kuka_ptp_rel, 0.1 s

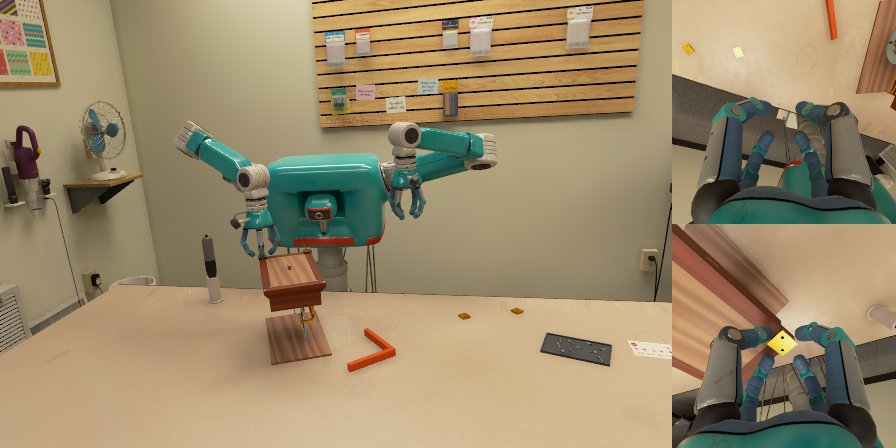R joints 123 44 -110 97 -56 67 42, 455 -114 219, 0 -1 -100, -94 -34 0, 37, tips 0 -25 123, 25 0 123, 0 25 123, -25 0 123. L joints 93 78 -60 110 -69 104 27, 406 299 308, 0 0 -100, 87 -50 0, 39, tips 0 26 123, 26 0 123, 0 -26 123, -26 0 123. Torso joints 378. Base. Camera 1692 314 643, -95 -16 -27, -15 99 -7

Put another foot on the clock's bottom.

R: PTP_REL {A1 1.03, A2 -0.04, A3 -0.44, A4 -0.24, A5 1.06, A6 0.25, A7 -0.50}
R: GRIP(39.1)
L: PTP_REL {A1 -0.09, A2 0.06, A3 -0.01, A4 0.08, A5 -0.03, A6 -0.09, A7 -0.03}
L: GRIP(39.2)
